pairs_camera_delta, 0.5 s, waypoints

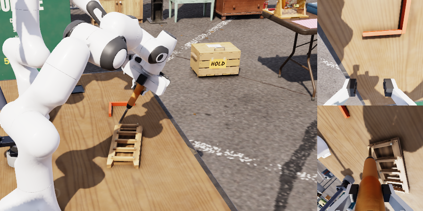R -87 -70 1835, -48 79 39, 81 57 -16, 34. L -143 -172 2135, -2 90 43, -100 -1 -3, 40. Camera 940, 2 -90 -43

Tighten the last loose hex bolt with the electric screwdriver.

R: position x=+2 y=-26 z=-12 rotation rx=+0.2 ry=+5.9 rz=-12.1 grip=-34 | L: position x=+0 y=+1 z=+0
